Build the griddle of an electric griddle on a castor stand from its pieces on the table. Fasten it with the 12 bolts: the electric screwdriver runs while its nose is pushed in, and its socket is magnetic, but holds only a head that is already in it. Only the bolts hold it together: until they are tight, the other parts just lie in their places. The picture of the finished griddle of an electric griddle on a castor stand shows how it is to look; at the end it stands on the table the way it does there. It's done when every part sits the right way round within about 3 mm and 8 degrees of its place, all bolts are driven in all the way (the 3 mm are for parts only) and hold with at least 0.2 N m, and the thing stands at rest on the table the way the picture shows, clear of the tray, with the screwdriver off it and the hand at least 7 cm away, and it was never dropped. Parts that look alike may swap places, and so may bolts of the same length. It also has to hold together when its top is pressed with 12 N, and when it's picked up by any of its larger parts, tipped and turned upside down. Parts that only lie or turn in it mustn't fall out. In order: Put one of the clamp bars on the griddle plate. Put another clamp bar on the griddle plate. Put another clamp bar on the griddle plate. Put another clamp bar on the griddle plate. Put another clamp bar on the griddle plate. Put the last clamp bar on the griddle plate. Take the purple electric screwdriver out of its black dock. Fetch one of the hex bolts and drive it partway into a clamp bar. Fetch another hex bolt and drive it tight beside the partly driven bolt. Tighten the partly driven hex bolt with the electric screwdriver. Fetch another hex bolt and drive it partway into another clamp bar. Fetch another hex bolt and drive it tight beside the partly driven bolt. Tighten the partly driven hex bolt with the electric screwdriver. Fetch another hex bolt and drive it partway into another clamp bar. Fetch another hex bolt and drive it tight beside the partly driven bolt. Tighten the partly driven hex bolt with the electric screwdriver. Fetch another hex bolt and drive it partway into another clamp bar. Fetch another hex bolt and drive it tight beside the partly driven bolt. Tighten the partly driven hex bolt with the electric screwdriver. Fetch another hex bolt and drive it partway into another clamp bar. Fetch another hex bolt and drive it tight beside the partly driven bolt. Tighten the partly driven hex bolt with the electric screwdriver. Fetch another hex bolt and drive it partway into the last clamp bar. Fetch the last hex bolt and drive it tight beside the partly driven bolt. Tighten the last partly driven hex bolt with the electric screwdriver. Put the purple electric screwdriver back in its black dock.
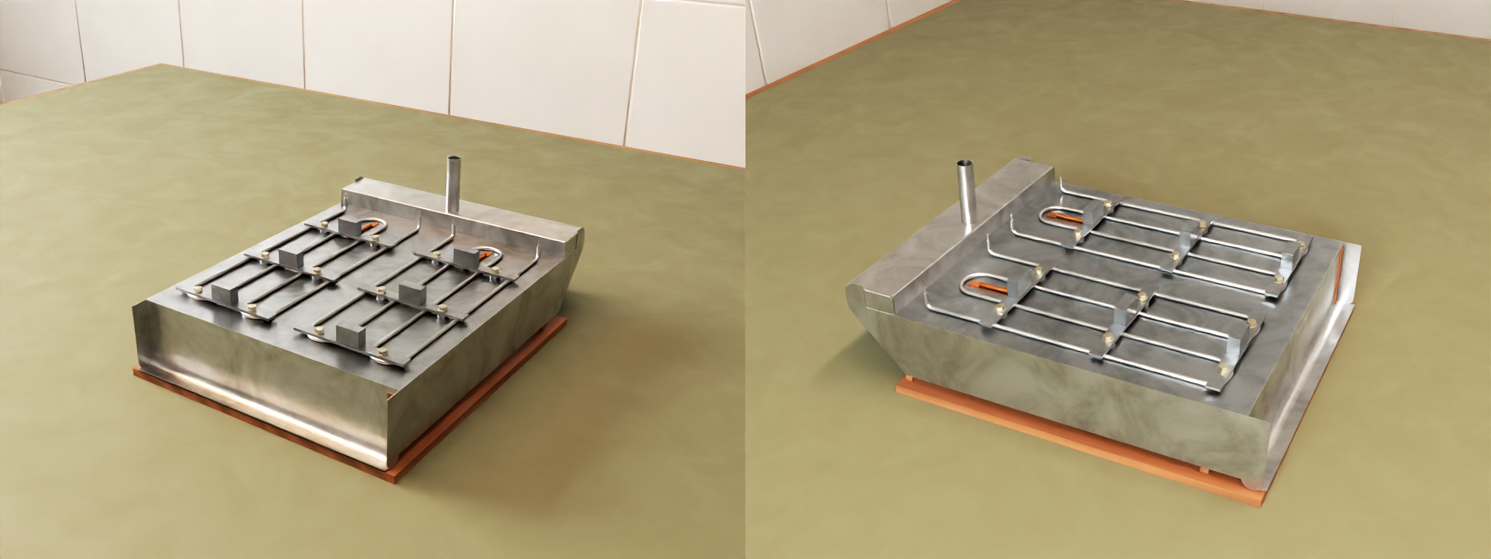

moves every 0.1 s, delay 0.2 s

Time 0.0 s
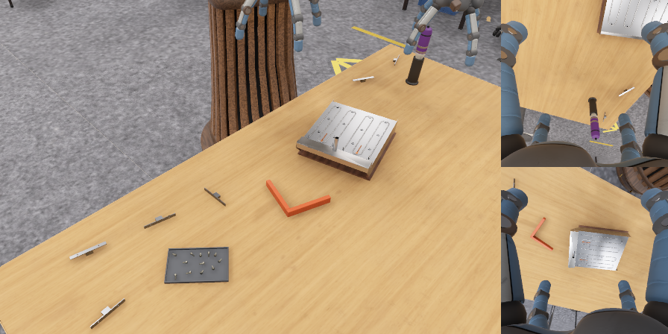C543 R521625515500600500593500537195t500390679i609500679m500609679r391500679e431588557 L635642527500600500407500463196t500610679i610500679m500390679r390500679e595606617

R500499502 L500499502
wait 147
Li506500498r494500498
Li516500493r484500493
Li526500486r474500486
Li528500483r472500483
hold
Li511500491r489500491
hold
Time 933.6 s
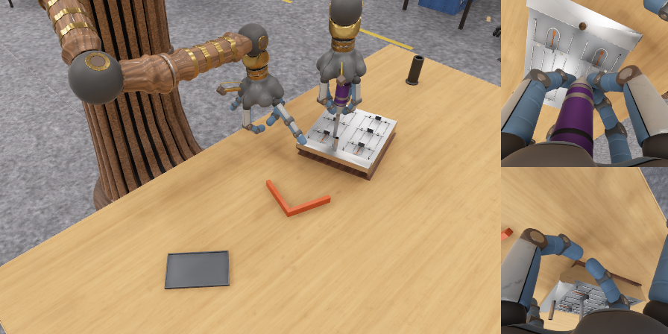C543 R514700505515599499572490569013t500484663i646500658m500516663r354500657e421619442 L564680503506600495418502443013t500518676i521492677m492486675r486506676e566614610

Lt503485490i466513475m515518488
Lt503485490r512489492
L499499500t502485490i465513475
L499495500t502485490i465513475m515518488
L499491500t502484490i465513475r512489493
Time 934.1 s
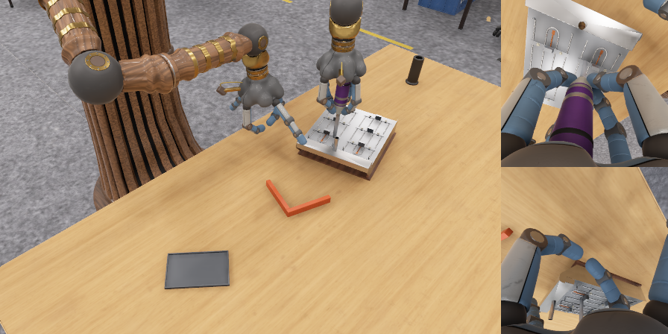C543 R514700505515599499572490569013t500484663i646500658m500516663r354500657e421619442 L564680503506600496418503443013t500518676i522494677m494485675r486504676e566614610

L499488500t502484490i465514475
L497485500t502484490r512489493e503492499
L495486502t503484490m513518488r511489493
L491490506t503484490r511490493
L487493510t503484490m511518488
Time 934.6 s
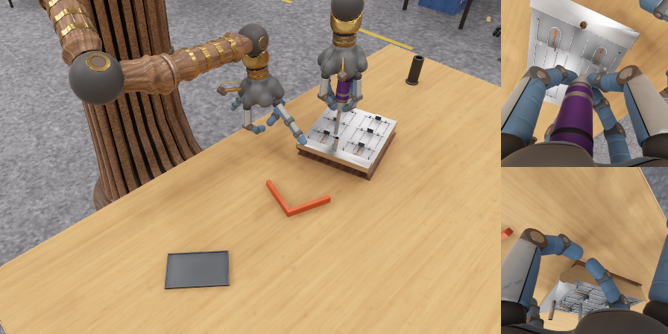C543 R514700505515599499572490569013t500484663i646500658m500516663r354500657e421619442 L564676503506600496418502443014t500518676i524497678m497485676r487502676e567612610

L483496512t503484490i463510474r511494493
L482498513t503484490r510497494
L483499511t503484490m510517488r510498494e499502507
L486499509t503484490
L491499506t503484490i463509474r510498494
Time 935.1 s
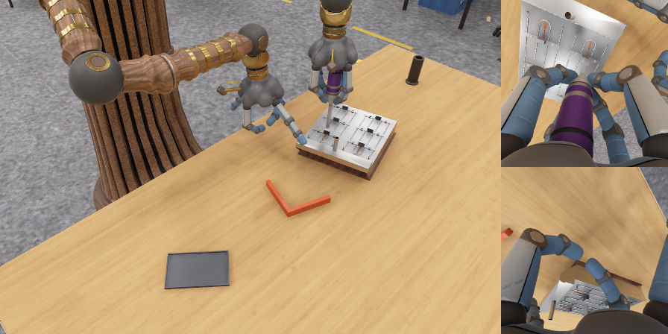C543 R514700505515599499572490569013t500484663i646500658m500516663r354500657e421619442 L557673508506600495418502443015t500519676i525498678m498485676r487498676e567613615

L495499503t503484490r510499494
Lt503484490m510517489
Lt503484490r510500494
L498498500t503484490
Lt503484490
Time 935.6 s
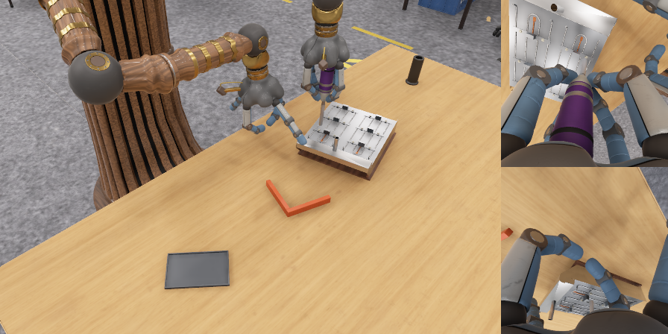C543 R514700505515599499572490569013t500484663i646500658m500516663r354500657e421619442 L554674511506600495418502443015t500519676i525497678m498485676r487499676e567614617

Lt503484490i463508474m510516489r510500494
Lt503484489r510501494
Lt503483489
Lt503483489
Lt503483489
Lt503483490i462508474r509502495
Lt503483490
Lt503483490
Lt503482489m510515490
Lt503482489r509503495
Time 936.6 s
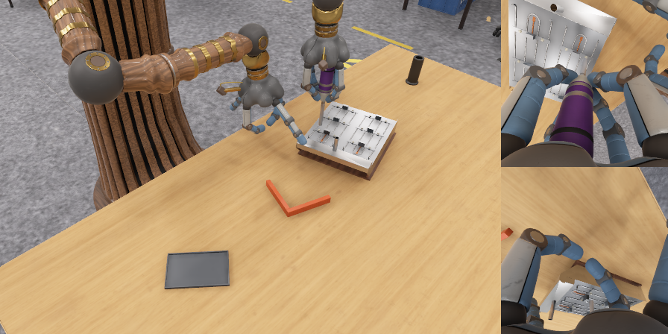C543 R514700505515599499572490569013t500484663i646500658m500516663r354500657e421619442 L554674511506600495418502443015t500519676i525497678m498485676r487500676e567614616

Lt503482489i462507474
Lt503483489
Lt503483489
Lt503482488
Lt503482488r509504494
Lt503483489r509504495
Lt503483489
Lt503483489i462507473r509504495
Lt503483489
Lt503483489
Lt503483489m510514491r509505495
Lt503483489
Lt503483489
Lt503483489
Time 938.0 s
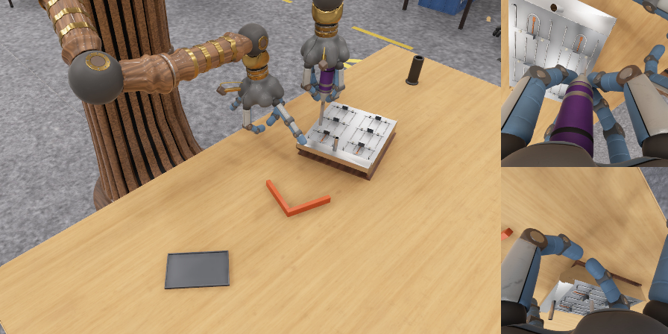C543 R514700505515599499572490569013t500484663i646500658m500516663r354500657e421619442 L554674511506600495418502443015t500519676i524497678m497485676r486501676e567614616

Lt503483489r509505495
Lt503483489
Lt503483489
Lt503482489r509506495
Lt503482489
Lt503483489m510513491
Lt503483489
Lt503482489
Lt503482489
Lt503482489
Lt503482488r508503495
Lt503482488r508502495
Lt503482488r508501495
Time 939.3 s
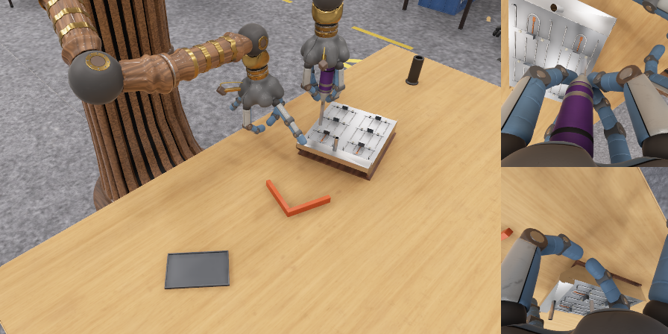C543 R514700505515599499572490569013t500484663i646500658m500516663r354500657e421619442 L554674511506600495418502443015t500519676i524497678m497485676r487504676e567614616

Lt503483489
Lt503483489
Lt503482489
Lt503482489i463508474r508501496
Lt503482489m511514491
Lt503482489r508500496
Lt503482489
Lt503482488
L499499500t503482488
L498502499501500500500t503482489i463509474
L498505498t503482489
L498506497501500500500t503483489
L498505498501500499500t503482489
L497503500t503482489
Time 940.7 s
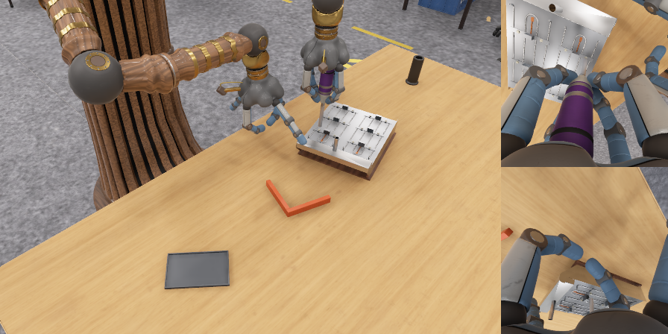C543 R514700505515599499572490569013t500484663i646500658m500516663r354500657e421619442 L553675511506600496418503443015t500519676i524497678m497485676r487504677e566614615

L497501500t503482489r508500496
L498500500500500500500t503482489
Lt503482489
L499500499t503482488r508499495
Lt503482488
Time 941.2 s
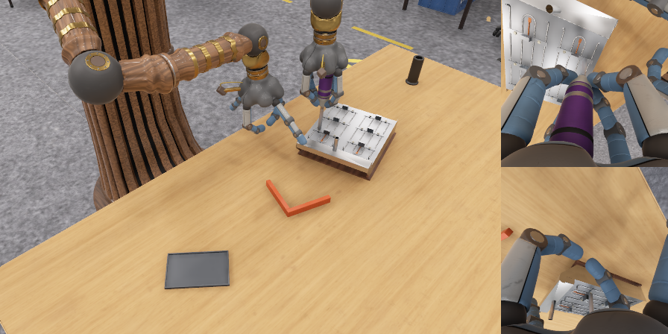C543 R514700505515599499572490569013t500484663i646500658m500516663r354500657e421619442 L553678510506600498418504443015t500519676i524497678m497485676r487503677e566615614

L500500500t503483489
L500500501t503483489
L499499502t503483489
L498499502t503483489
L497500501t503483489
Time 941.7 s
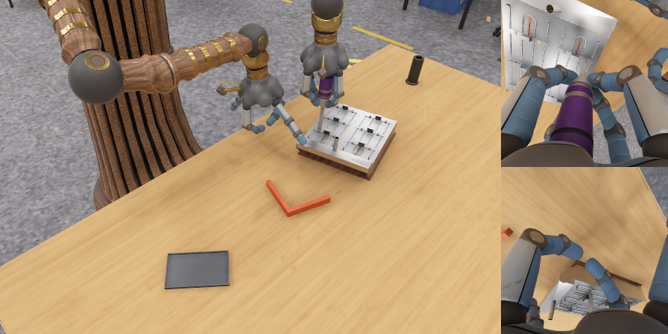C543 R514700505515599499572490569013t500484663i646500658m500516663r354500657e421619442 L553678510506600498418504443015t500519676i524497678m497485676r487503676e566615614

Lt503482489r507499496
L496500500t503482488
L497500499t503482489i463510474e501498495
L498500498t503483489
L499500498t503483489
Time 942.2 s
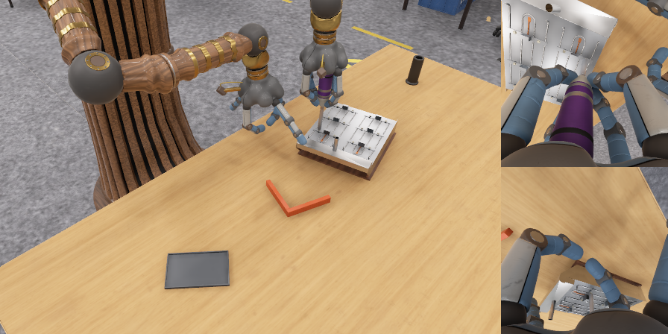C543 R514700505515599499572490569013t500484663i646500658m500516663r354500657e421619442 L553678510506600497418504443014t500518676i524497678m497484676r487503676e566616615

L500500498t503482488
L500500499t503482489
L499500501t503483489r507498496
L499501501t503483489
L499503501t503483489
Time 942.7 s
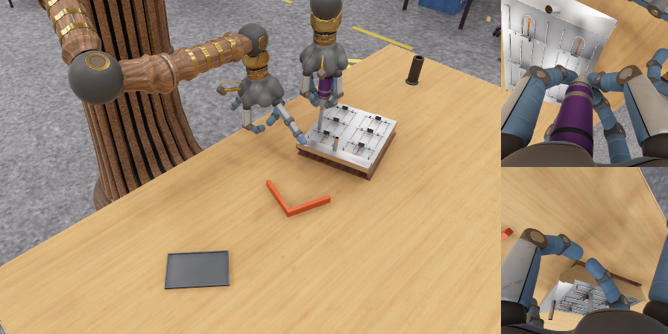C543 R514700505515599499572490569013t500484663i646500658m500516663r354500657e421619442 L553678510506600498418504443015t500518676i524497678m497484676r487503676e566615614

L499503500t503482488
L499503500t503483489
Lt503483489
L499502500t503483489
Lt503483489
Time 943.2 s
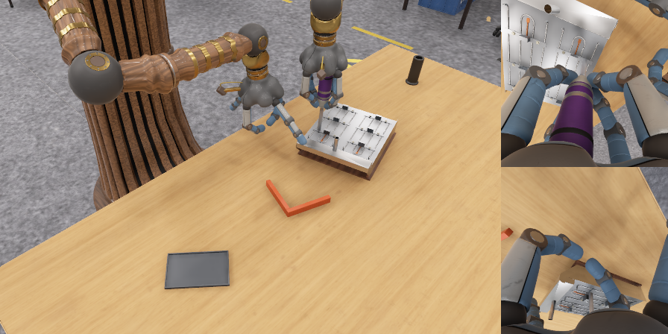C543 R514700505515599499572490569013t500484663i646500658m500516663r354500657e421619442 L553679510506600498418504443015t500518676i524497678m497484676r487503676e566616614

L499502500t503483489
Lt503483489
L498502500t503483489
Lt503483489
L499502500t503482488
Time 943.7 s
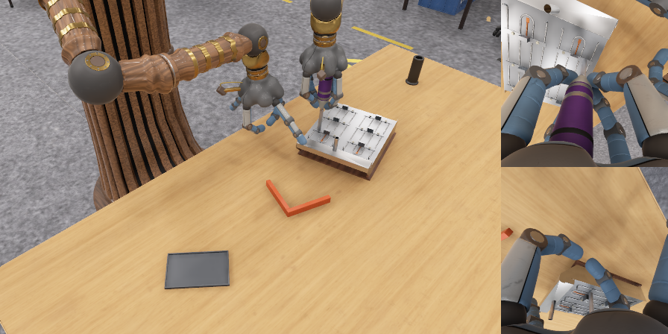C543 R514700505515599499572490569013t500484663i646500658m500516663r354500657e421619442 L553679510506600498418504443015t500519676i524497678m497485676r487503676e566616614

Lt503483488
Lt503483489
Lt503483489m510515490
Lt503483489
L499502500t503483489
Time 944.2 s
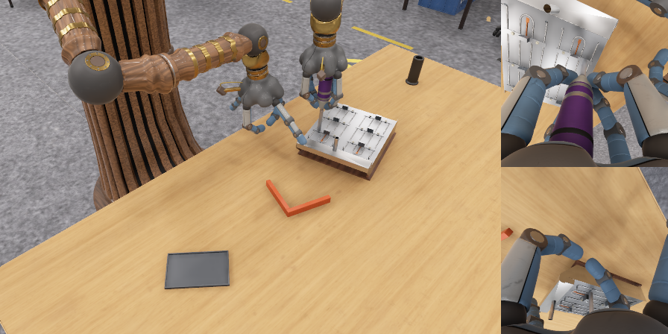C543 R514700505515599499572490569013t500484663i646500658m500516663r354500657e421619442 L553680510506600497418504443015t500519676i524497678m497485676r487503676e566616614

Lt503483489
L498502500t503480487m511514491r507497496
Lt503480487i464513475r508495496
Lt503482488
Lt503483489
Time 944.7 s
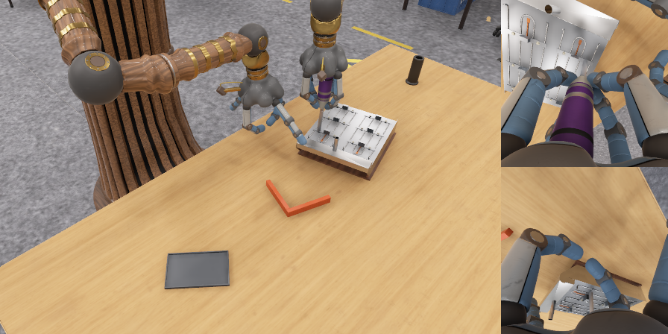C543 R514700505515599499572490569013t500484663i646500658m500516663r354500657e421619442 L553680510506600497418504443014t500519676i523496678m496485675r486504677e566616614

Lt503482489
Lt503482488
Lt503482488
Lt503482488m512514491
Lt503482489
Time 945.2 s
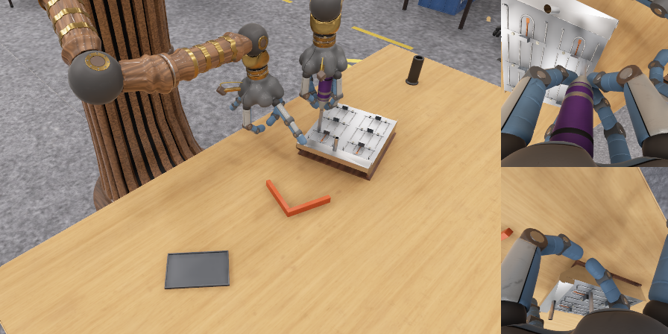C543 R514700505515599499572490569013t500484663i646500658m500516663r354500657e421619442 L553680510506600497418504443014t500519676i524496678m496485675r486503677e566616614

Lt503482489
L499500500t503482488r507496496
L499496500t503482488
L499492500t503482489
L498490500t503482489
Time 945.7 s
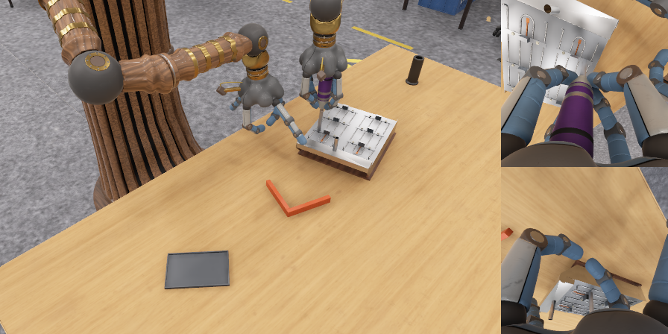C543 R514700505515599499572490569013t500484663i646500658m500516663r354500657e421619442 L553680510506600497418504443015t500519676i524497678m496485675r486503677e566616614

L498486501t503482488e503492497
L498486503t503482488
L499490504t503482488
L500493504t503482488
L500495502t503482488
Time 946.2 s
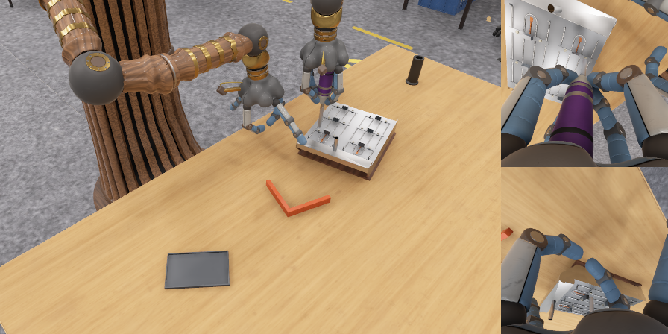C543 R514700505515599499572490569013t500484663i646500658m500516663r354500657e421619442 L553675511506600497418504443015t500519676i524497678m497485676r486503677e567614615

Lt503482488
Lt503482489
Lt503482489
Lt503482488
Lt503482488
Lt503482488
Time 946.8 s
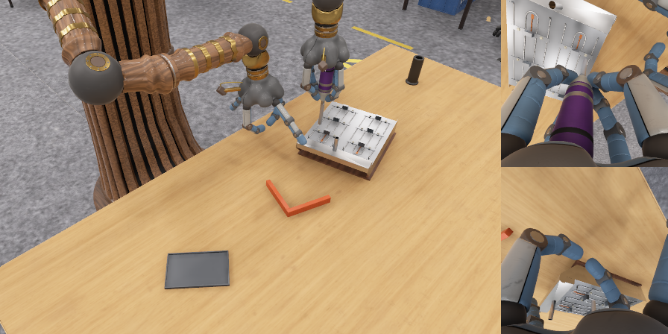C543 R514700505515599499572490569013t500484663i646500658m500516663r354500657e421619442 L553674512506600498418504443015t500519676i524497678m497484676r486503677e567613615

Lt503482488
Lt503482488
Lt503482489
Lt503482489
Lt503482489
Lt503482488
Lt503482488
Lt503482488
Lt503482489
Lt503482489
Lt503482489
Lt503482488
Lt503482488
Lt503482488
Lt503482489
Lt503482489r508496496
Lt503482489
Lt503482488
Lt503482488
Lt503482488
Lt503482488
Lt503482488
Lt503482489
Lt503482489
Lt503482489
Lt503482488
Lt503482488
Lt503482488
Lt503482488
Lt503482488
Lt503482489
Lt503482489r508497496
Lt503482488
Lt503482488
Lt503482488
Lt503482488r508497495
Lt503482488
Lt503482488
Lt503482489m510514491
Lt503483489
Lt503482489
Lt503482488
Lt503482488
Lt503482488
Lt503482489
Lt503482489
Lt503482488
Lt503482488
Lt503482488
Lt503482488
Lt503482488
Lt503482488
Lt503482489
Lt503483489
Lt503482488
Lt503482488
Lt503482488
Lt503482488
Lt503483489
Lt503483489
Lt503482488
Lt503482488
Lt503482488
Lt503482488
Lt503483488
Lt503483489
Lt503482489
Lt503482488
Lt503482488
Lt503482488
Lt503482488
Lt503482488
Lt503482489
Lt503482489
Lt503482489
R497499499 L499497501t503482488
R494498497 L500494502t503482488
R487495493 L504490506t503482488
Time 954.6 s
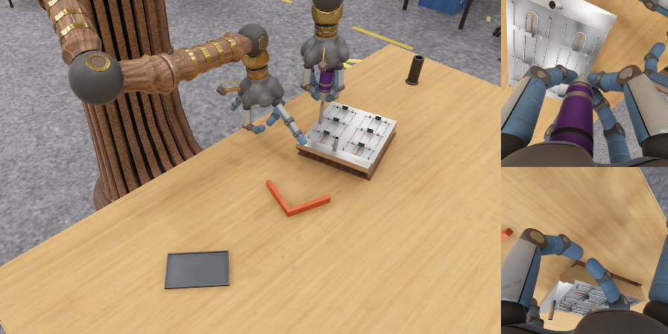C543 R514700505515599499572490569013t500484663i646500658m500516663r354500657e421619442 L553674512506600498418504443015t500519676i524497678m497484676r486502677e567613615

R479493487 L511488512t503482488i463510474r508498495
R472491483e473493485 L518488518t503482489e503491517
R469490482 L523489523t503482489
R469490481 L527490526t503482489
R469490481 L529492529t503482489e499493527
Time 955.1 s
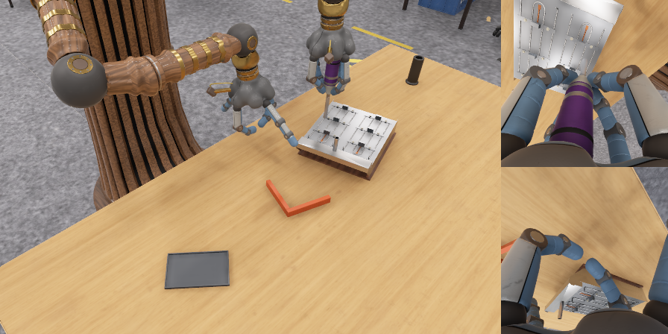C543 R506697500515599499572490569013t500484663i646500658m500516663r354500657e412618437 L559670516506600497418504443015t500519676i524497678m497484676r486503676e568611621

R469489481 L530493530t503482488
R468489481 L531492529t503482488
R468490481e467488489 L530492529t503482488e498492523
R470490481 L530491529t503482489
R475491485 L529492529t503482489
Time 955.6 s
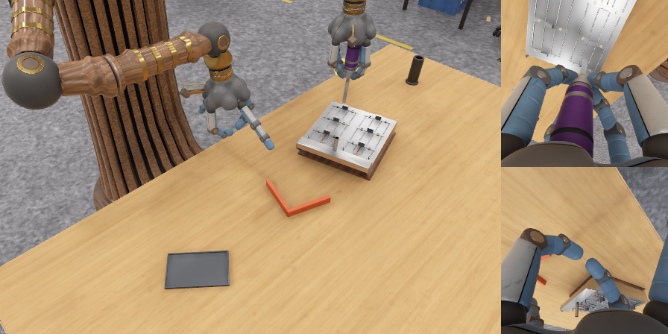C543 R489692490516599499571489569013t500484663i646500658m500516663r354500657e393614430 L576666532506600497418503443015t500519676i524497678m497484676r486503676e567608637

R483495490 L527494528t503482489e497493519
R490498494 L527495528t503482488
L530495529t503482488m510513492
L530494530t503482488e496492516
L529494530t503482488
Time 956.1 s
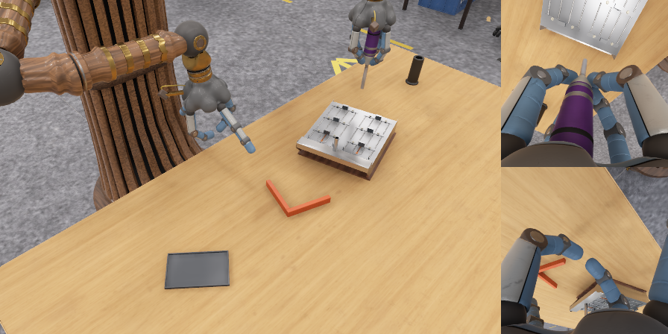C543 R478688483515599499571490569013t500484663i646500658m500516663r354500657e379610427 L592664547506600497418503443015t500519676i524497678m497484676r486503676e565604650

R498499500 L529493530t503482489
L530494529t503482489e497493510
L530494527t503482489
L529495527t503482488
L528496527t503482488e499494506
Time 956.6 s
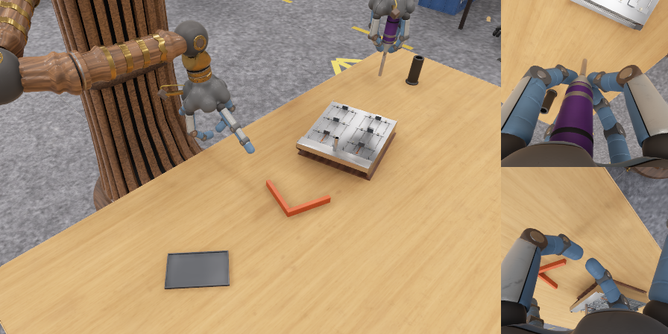C543 R477688483515599499572490569013t500484663i646500658m500516663r354500657e379609427 L610662563505600497418503443015t500519676i524497678m497484676r486502676e562601660

L528495529t503482488
L529495530t503482488
L530495530t503482489e501493503
L530496530t503482489
L530497531t503482489e502493499
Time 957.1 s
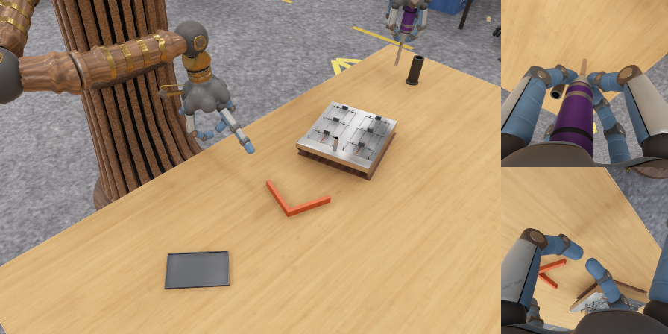C543 R477688483515599499572490569013t500484663i646500658m500516663r354500657e379609427 L627660579505600497418503443015t500519676i524497678m497484676r486502676e560598664

L530498530t503482488
L528499528t503482488
L525499526t503482488e504496495
L524498525t503482488
L521498522t503482489
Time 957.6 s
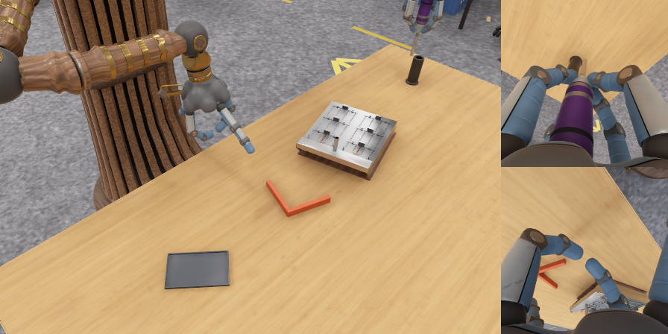C543 R477688483515599499572490569013t500484663i646500658m500516663r354500657e379609427 L644661595505600497418503443015t500519676i524498678m497484676r486502676e561595665

L514498516t503482489
L508498509t503482489
L502497504t503482488
Lt503482488
Lt503482488
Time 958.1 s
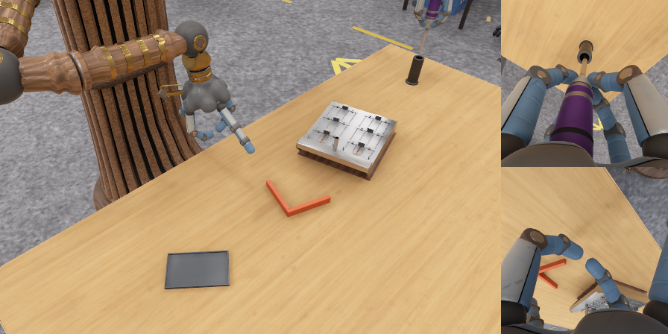C543 R477688483515599499572490569013t500484663i646500658m500516663r354500657e379609427 L655661605505600497418503443015t500519676i524498678m497484676r486502676e562594663

Lt503482488
Lt503482489
Lt503482489i463509474
Lt503482489
Lt503482488
Lt503481488
L499498500t503481488
L499500500t503482488
L498503500t503482488e502499496
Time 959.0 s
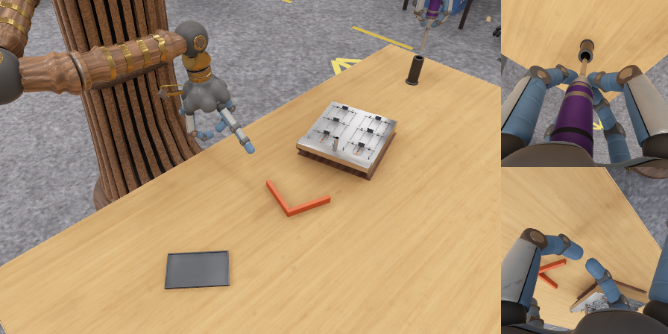C543 R477688483515599499572490569013t500484663i646500658m500516663r354500657e379609427 L655661605506600498418503443015t500519676i524497678m497484676r486502676e562594663

L498506500t503482488
L498508500t503482488
L498511500t503482488
L498511501t503482489
L498510501t503482489
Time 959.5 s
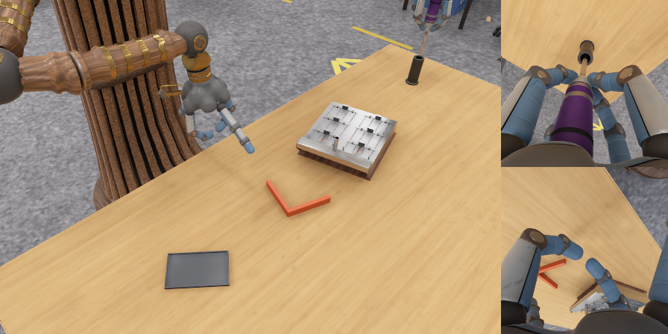C543 R477688483515599499572490569013t500484663i646500658m500516663r354500657e379609427 L655665605506600498418503443015t500519676i524498678m497484676r486502676e562595663

L498510500t503482488
L498513500t503482488
L499517500t503482488
L499521501t503482488e501509493
L499523500t503482488
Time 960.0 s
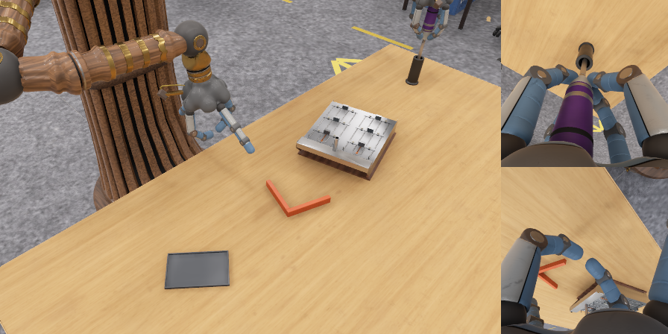C543 R477688483515599499572490569013t500484663i646500658m500516663r354500657e379609427 L655674606506600498418503443015t500519676i524498678m497484676r486502676e561599662

L498522499t503482488
L498519499t503482488
L497516500t503482488
L497513500t503482488m509514491
L498509500t503482488
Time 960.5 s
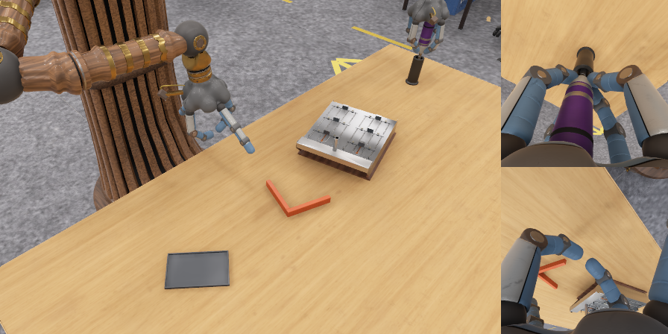C543 R477688483515599499572490569013t500484663i646500658m500516663r354500657e379609427 L655687606506600498418503443015t500519676i524498678m497484676r486502676e560605660

L499505501t503482489
L498502501t503482489e502499496
L498501500t503482489
Lt503482488
L498502500t503482488r508498496
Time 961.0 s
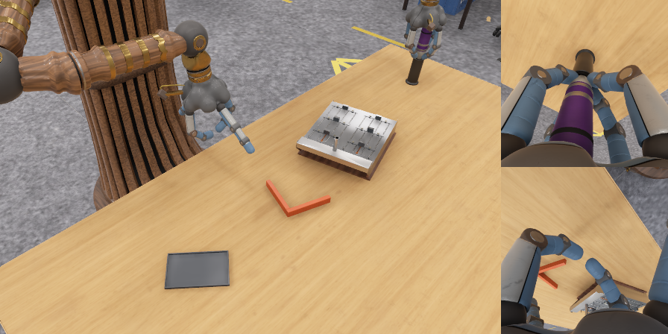C543 R477688483515599499572490569013t500484663i646500658m500516663r354500657e379609427 L655691606506600498418504443015t500519676i524498678m497484676r486502676e560608659

Lt503481488
Lt503482488
Lt503482489
Lt501491495i480504489m504507496r504499498
Lt500499500i499500500m500501500r501500500
Lt500501500i501500500m500499500r499500500
L499502500t500501500i501500500m501498500r498500500
Lt500502499i502501500m501498499r497500500
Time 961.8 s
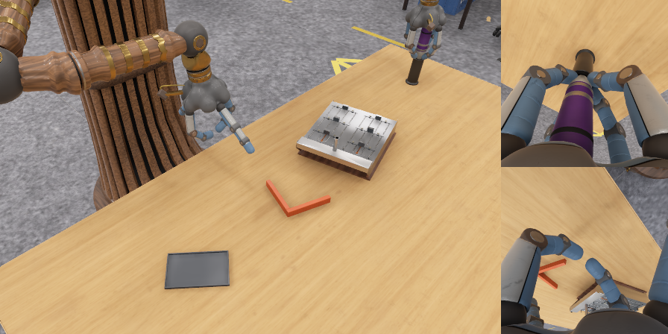C543 R477688483515599499572490569013t500484663i646500658m500516663r354500657e379609427 L655691606506600497418504443017t500520677i525497678m496483676r486503677e560608659

Lt500502499i503500500m501497500r496499500
Lt500507500i506501500m502491501r487498501
Lt500509501i507502501m503488502r483497502
Lt500507502i508503502m504488502r487498502
Lt500502502i508503503m502495502r495499502
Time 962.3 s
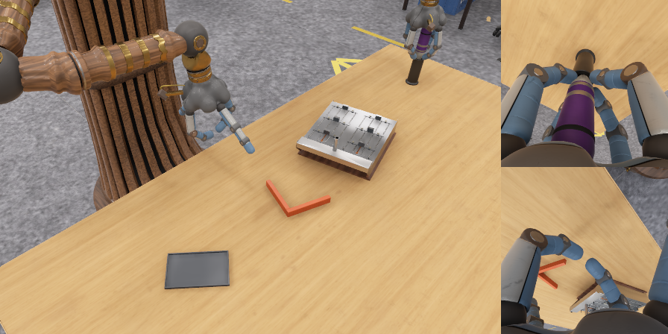C543 R477688483515599499572490569013t500484663i646500658m500516663r354500657e379609427 L655691606506600497418504443030t500526677i527498677m498477677r478502676e560608659

Lt500499501i503502501
Li497500500
Li495499500m500501500
hold
hold
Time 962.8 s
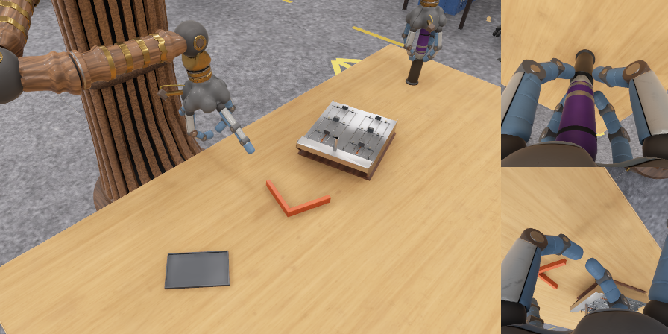C543 R477688483515599499572490569013t500484663i646500658m500516663r354500657e379609427 L655692606506600498418504443041t500530679i533501679m500469679r470500679e560608659

Li498500499
Lt500506500i505500499m500495500r495500500
Lt500512500i512500499m500489500r489500500
Lt500516500i518500499m500484500r484500500
Lt500514500i516500500m500485500r485500500
Li509500500
hold
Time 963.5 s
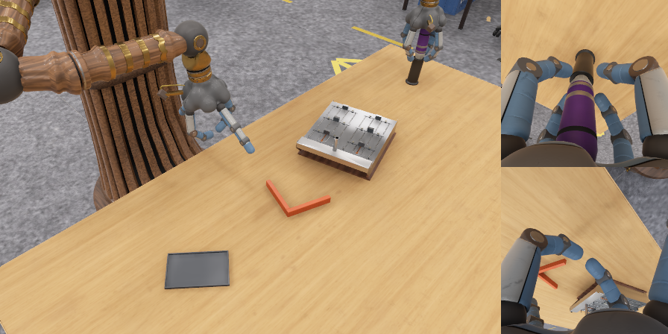C543 R477688483515599499572490569013t500484663i646500658m500516663r354500657e379609427 L655692606506600498418503443061t500541679i541500678m500460679r461500679e560608659

hold
hold
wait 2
L498495500
L498491500
L499483500500500501500
